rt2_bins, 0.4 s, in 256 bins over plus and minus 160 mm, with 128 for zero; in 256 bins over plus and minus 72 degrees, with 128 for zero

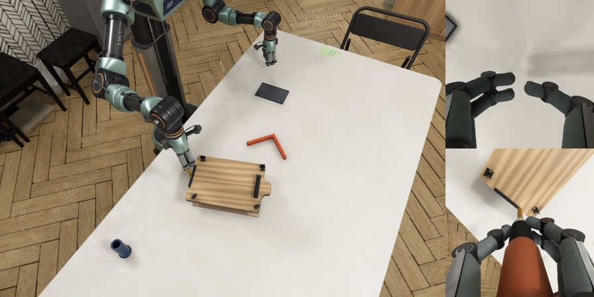R 491 -547 253, 6 -1 -100, 88 -46 5, 18, tips 0 -18 145, 12 16 146, -12 18 146. L 423 253 45, 0 1 -100, -76 66 1, 11, tips 0 14 130, 12 -14 131, -12 -14 131. Base. Camera 905 -901 1088, -32 45 -83, 86 52 -5

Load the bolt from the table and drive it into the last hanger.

0 138 111 122 131 129 47 248 128 128 129 128 128 128 128 128 128 128 128 128 128 128 128 233 128 128 128 128 128 128 128 128 128 128 128 128
